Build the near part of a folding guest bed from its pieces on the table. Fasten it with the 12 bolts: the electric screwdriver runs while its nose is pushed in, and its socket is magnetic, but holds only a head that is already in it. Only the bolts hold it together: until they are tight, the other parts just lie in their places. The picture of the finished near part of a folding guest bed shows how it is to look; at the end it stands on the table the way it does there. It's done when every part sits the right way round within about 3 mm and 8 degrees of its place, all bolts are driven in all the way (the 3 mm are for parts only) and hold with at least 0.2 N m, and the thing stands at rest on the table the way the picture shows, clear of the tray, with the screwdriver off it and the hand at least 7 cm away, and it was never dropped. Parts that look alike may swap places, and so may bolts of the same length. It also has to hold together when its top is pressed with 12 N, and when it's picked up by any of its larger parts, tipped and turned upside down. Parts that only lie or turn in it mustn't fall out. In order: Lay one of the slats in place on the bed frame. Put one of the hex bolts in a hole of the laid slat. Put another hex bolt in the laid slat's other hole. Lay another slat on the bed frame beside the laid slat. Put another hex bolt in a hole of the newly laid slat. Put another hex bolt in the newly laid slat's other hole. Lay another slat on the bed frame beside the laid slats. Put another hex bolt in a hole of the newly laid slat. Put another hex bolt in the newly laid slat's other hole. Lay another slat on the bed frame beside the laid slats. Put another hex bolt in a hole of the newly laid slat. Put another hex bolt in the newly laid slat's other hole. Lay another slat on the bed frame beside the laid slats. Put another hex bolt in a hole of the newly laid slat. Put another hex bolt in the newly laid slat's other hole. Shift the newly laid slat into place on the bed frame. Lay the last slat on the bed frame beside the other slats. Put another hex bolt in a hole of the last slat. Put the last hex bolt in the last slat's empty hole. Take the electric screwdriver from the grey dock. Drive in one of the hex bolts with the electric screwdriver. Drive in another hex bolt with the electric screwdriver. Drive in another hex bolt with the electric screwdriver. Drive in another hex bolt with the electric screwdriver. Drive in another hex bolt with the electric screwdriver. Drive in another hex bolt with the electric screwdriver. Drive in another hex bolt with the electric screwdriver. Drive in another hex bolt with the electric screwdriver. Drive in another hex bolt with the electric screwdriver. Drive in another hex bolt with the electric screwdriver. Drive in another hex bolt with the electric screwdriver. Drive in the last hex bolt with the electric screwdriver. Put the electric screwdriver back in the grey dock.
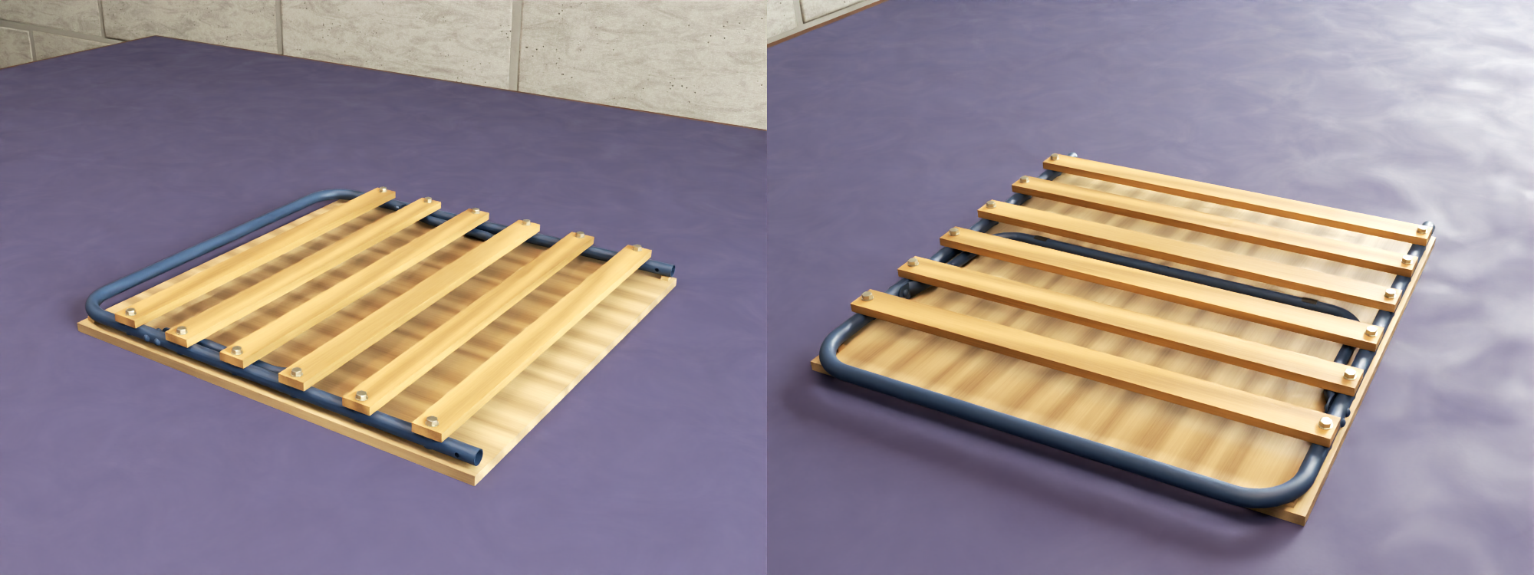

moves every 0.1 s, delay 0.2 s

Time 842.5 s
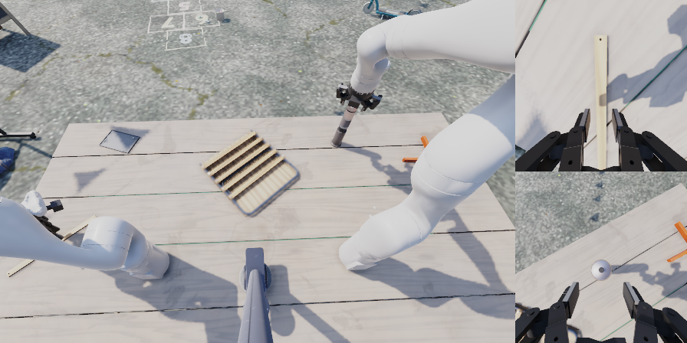C558 R583644404518590539589501455063e575530309 L331694303500600500567500425032e359545280

L502508500
L502511500
L501512500
L500511501
L501509501
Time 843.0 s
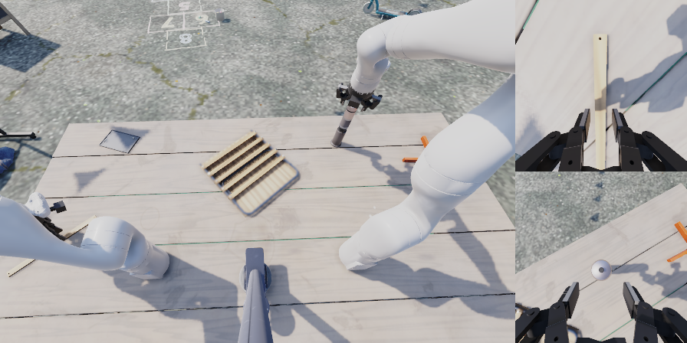C558 R583644404518590539589501455063e575530309 L331698303500600500567500426032e355547282

L500506500
L501503500
hold
L500501500
hold
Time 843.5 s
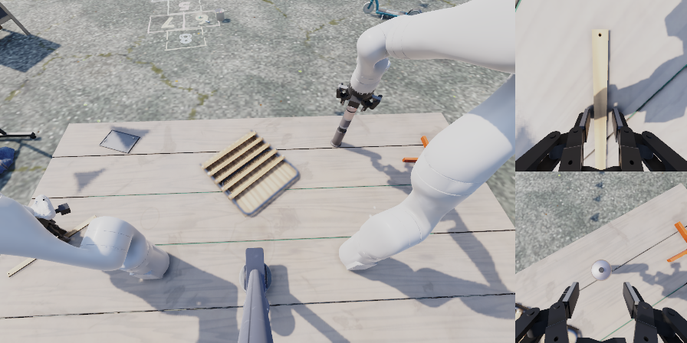C558 R583644404518590539589501455063e575530309 L332702304500600500567500426032e353549283

L500500500500499500478
hold
hold
hold
hold
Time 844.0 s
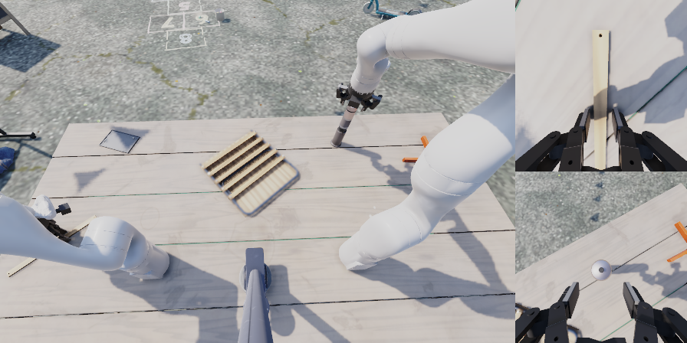C558 R583644404518590539589501455063e575530308 L332702304500600500568500426020e353549284

hold
hold
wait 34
L500496500
L501491502
L506485510
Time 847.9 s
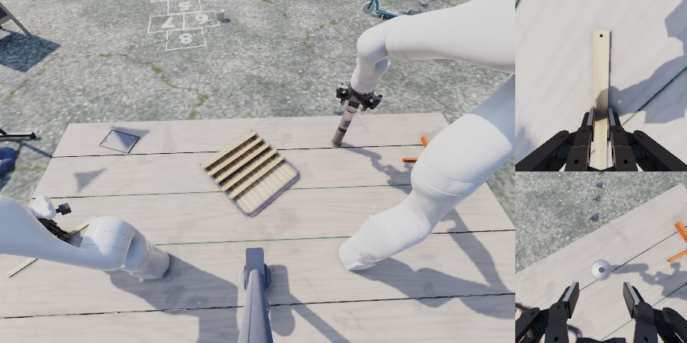C558 R583644404518590539589501455063e575530309 L332701304500600500568500426017e353549283

L514483521500501500500
L521484532
L526487539
L529489543
L531490544
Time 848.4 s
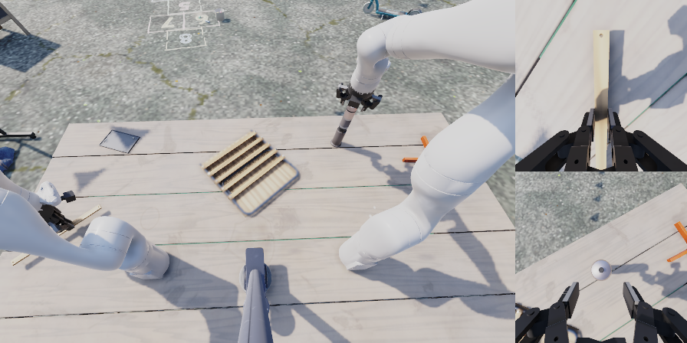C558 R583644404518590539589501455063e575530309 L339694316500600500567500426017e362543290

L533491543
L536493541
L537494540
L538494539
L539495539
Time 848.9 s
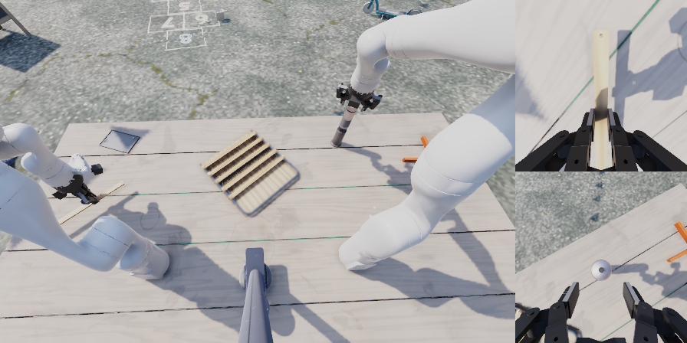C558 R583644404518590539589501455063e575530308 L357689338500600500567500426017e372540305

L540496538500501500500
L542496535
L544495533
L545495531
L546497529
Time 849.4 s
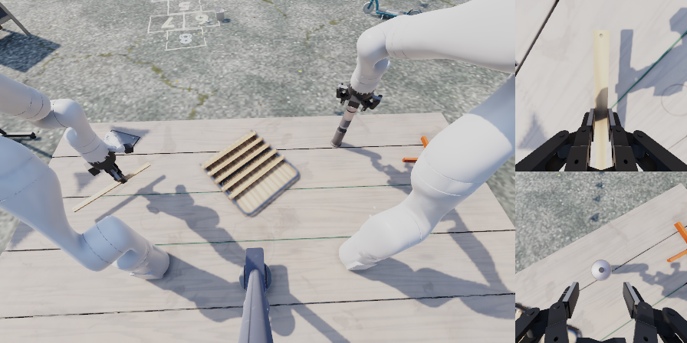C558 R583644404518590539589501455063e575530308 L379687357499600500567500426017e383539318

L547497526
L548497524501501499500e518503517
L548497522
L549499518
L550499516
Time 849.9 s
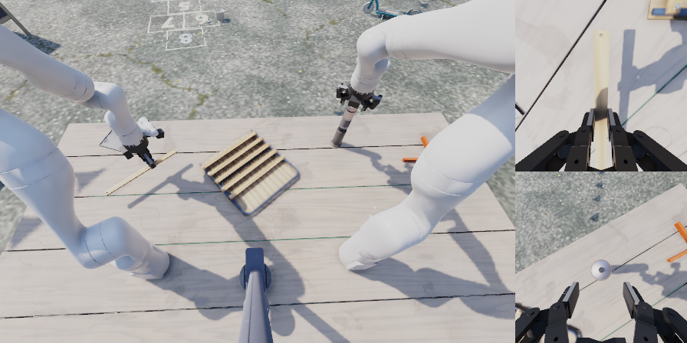C558 R583644404518590539589501455063e575530309 L403685370500600500566500425017e394540327

L551499515
L553499512
L555499508
L555499505
L555499503
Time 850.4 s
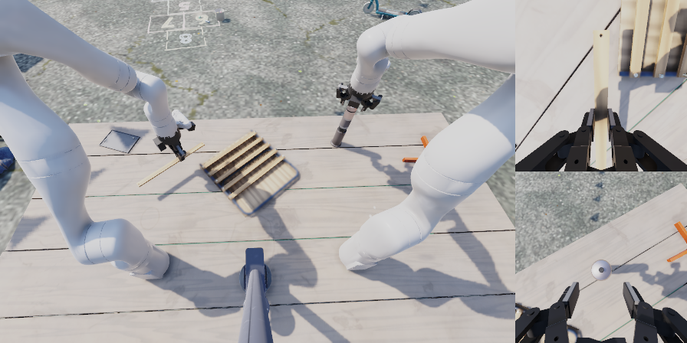C558 R583644404518590539589501455063e575530308 L430685377500600500566500425017e408542335

L554499500
L554500499500501500500
L554501496
L555501494
L555502491
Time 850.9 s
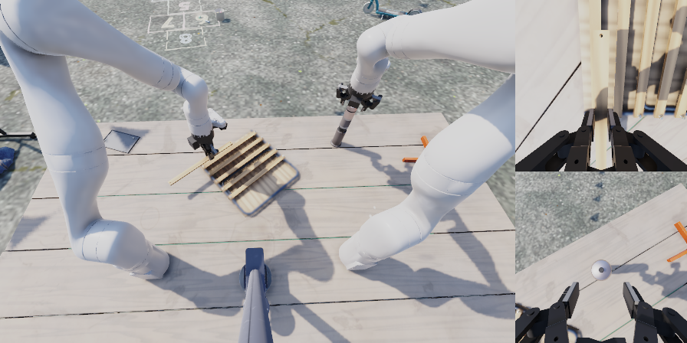C558 R583644404518590539589501455063e575530309 L459685377500600500566500425017e425545340

L553504489
L552505488
L551505487
L551505485
L551506482
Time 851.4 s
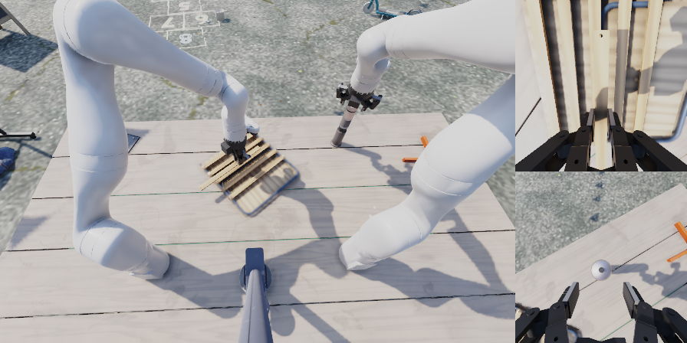C558 R583644404518590539589501455063e575530309 L486687371499600500566500425017e442550341

L548508481
L545510482
L537512485
L528512488
L515512493
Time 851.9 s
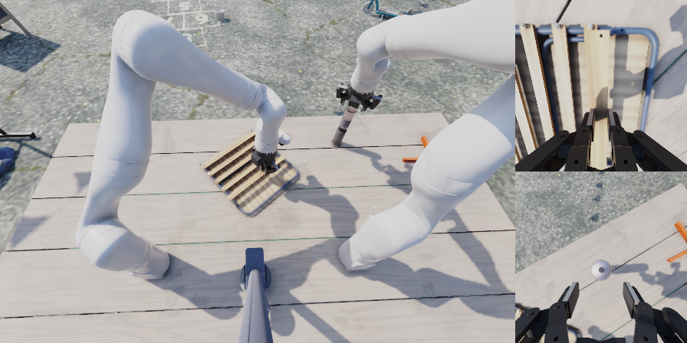C558 R583644404518590539589501455063e575530309 L510691362499600500566501425017e460556340

L507510498
L501508500
hold
hold
hold
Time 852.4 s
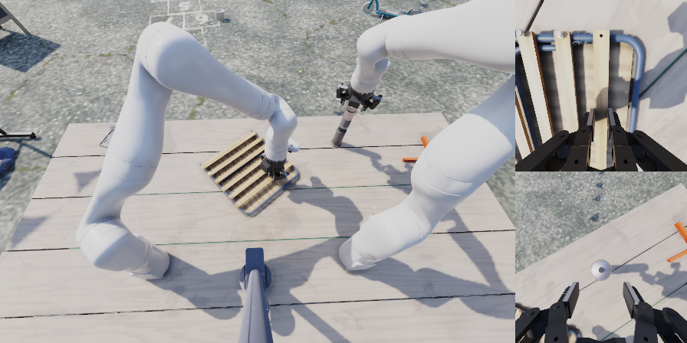C558 R583644404518590539589501455063e575530308 L515696361500600500566501425017e464559340

hold
L500500500
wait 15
L501502501
L501503501
L500504501
L500504500
hold
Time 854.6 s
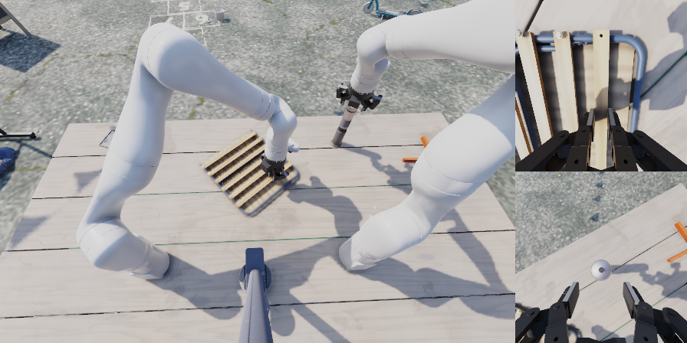C558 R583644404518590539589501455063e575530308 L515697361500600500566501425017e465560341

L500502499
hold
hold
hold
hold
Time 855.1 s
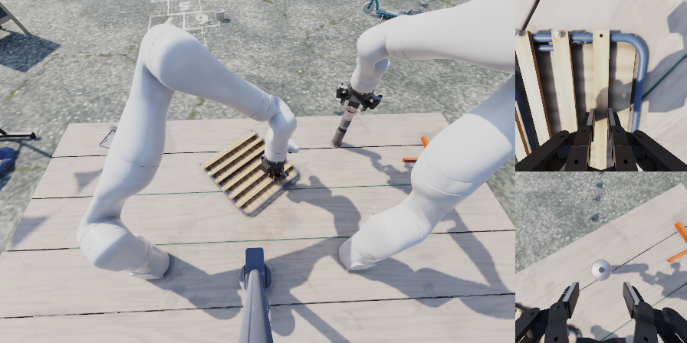C558 R583644404518590539589501455063e575530309 L515697361500600500566501425017e465560341

hold
hold
hold
hold
hold
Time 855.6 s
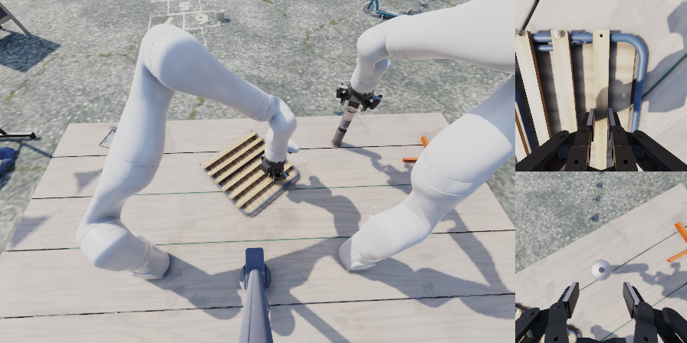C558 R583644404518590539589501455063e575530309 L515697361500600500566501425017e465560341

hold
hold
hold
hold
hold
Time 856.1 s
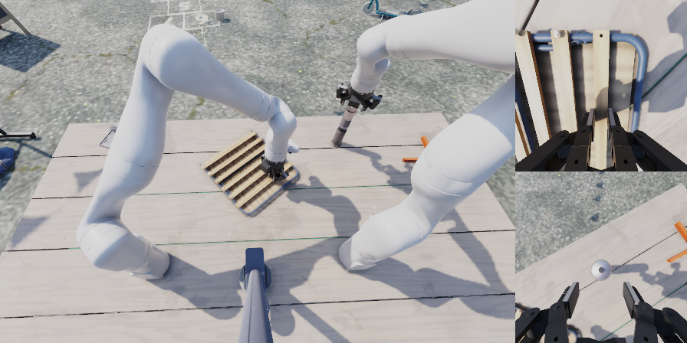C558 R583644404518590539589501455063e575530309 L515697361500600500566501425017e465560341

hold
hold
hold
hold
hold
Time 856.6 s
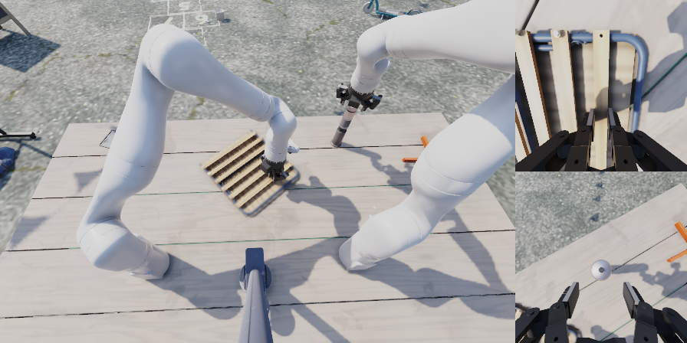C558 R583644404518590539589501455063e575530309 L515697361500600500566500425017e465560341

hold
hold
hold
hold
hold
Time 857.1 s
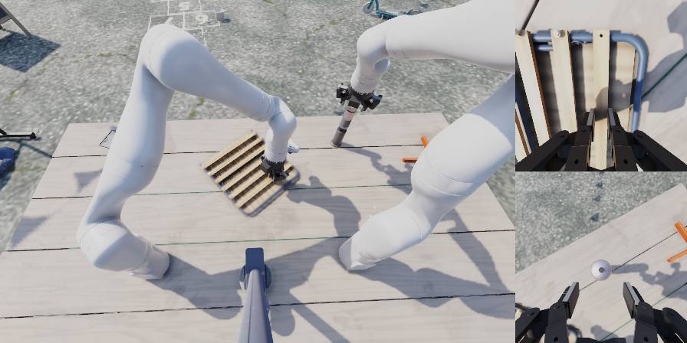C558 R583644404518590539589501455063e575530309 L515697361500600500566500425017e465560341

hold
hold
hold
hold
hold
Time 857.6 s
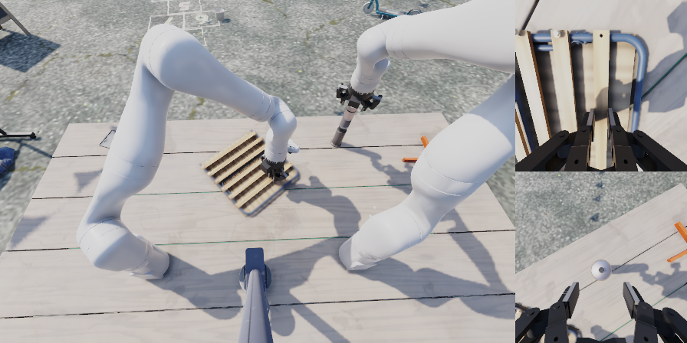C558 R583644404518590539589501455063e575530309 L515697361500600500566500425017e465560341

hold
hold
hold
hold
hold
